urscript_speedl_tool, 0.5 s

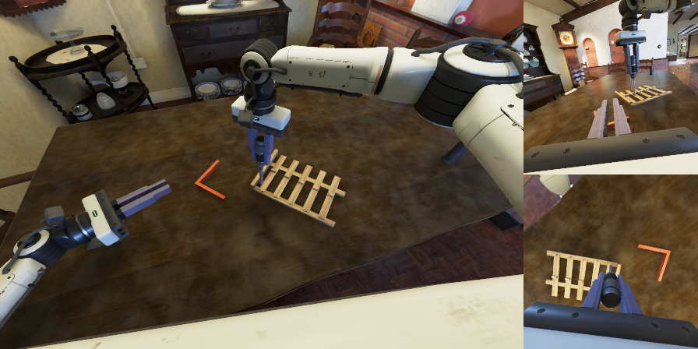R -2 422 383, 0 100 0, -89 0 46, 29. L -268 450 299, 74 12 67, 67 0 -74, 12. Base. Head -7 53. Camera 610, 0 80 61, 100 0 0

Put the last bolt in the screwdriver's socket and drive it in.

speedl(in_tool([-0.003, -0.001, 0.032, 0.01, 0.00, 0.00]), a=5) # right
rq_move(255) # right
speedl(in_tool([0.000, 0.000, 0.000, 0.00, 0.00, 0.00]), a=5) # left
rq_move(232) # left
set_base([0.000, 0.000, 0.000])
set_head([0.00, 0.00])
